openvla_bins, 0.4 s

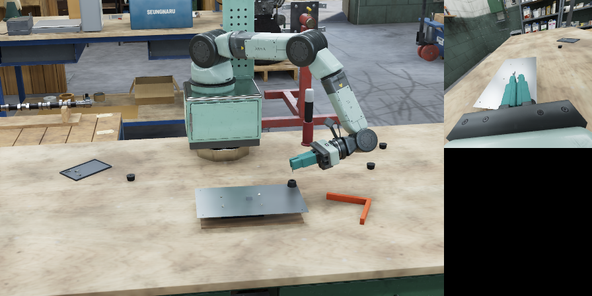R 215 45 1776, -93 30 -19, -30 -36 89, 5. Camera 838, -2 -93 -38

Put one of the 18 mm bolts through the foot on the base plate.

148 145 134 124 103 127 14
